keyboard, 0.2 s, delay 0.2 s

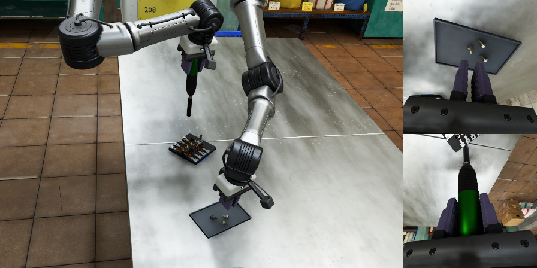R 22 558 1121, -14 96 23, -85 0 -52, 31. L 143 796 814, -9 99 12, -79 0 -61, 10. Base. Camera 867, 5 58 81, 100 -9 0

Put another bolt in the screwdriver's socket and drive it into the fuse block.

R> x31 L> a5 f10 w5 q1
